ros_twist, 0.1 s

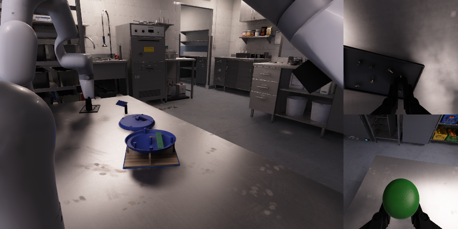R 423 -564 272, 13 -70 -71, -98 -18 0, 33. L 352 613 32, -3 0 -100, -13 -99 0, 9. Camera 101 -587 343, 54 79 -30, 83 -56 1

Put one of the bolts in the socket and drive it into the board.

right_twist: {linear: {x: 0.000, y: 0.000, z: 0.000}, angular: {x: 0.00, y: 0.00, z: 0.00}}
right_gripper: {position: 0.001}
left_twist: {linear: {x: 0.000, y: 0.000, z: 0.000}, angular: {x: 0.00, y: 0.00, z: 0.00}}
left_gripper: {position: 0.010}
